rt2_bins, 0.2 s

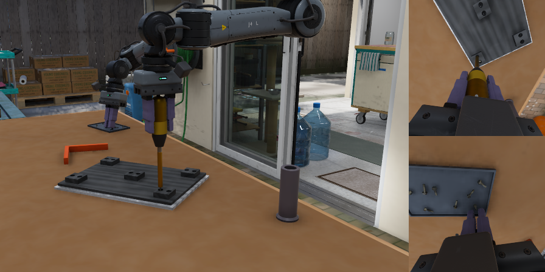R 268 -441 26, 22 19 -96, -64 77 0, 8. L 270 255 179, 0 0 -100, -99 -15 0, 35. Base. Camera 517 1144 400, -36 -90 -26, -93 37 1

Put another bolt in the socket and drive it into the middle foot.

0 128 128 126 128 128 128 231 128 128 127 128 128 128 185 128 128 128
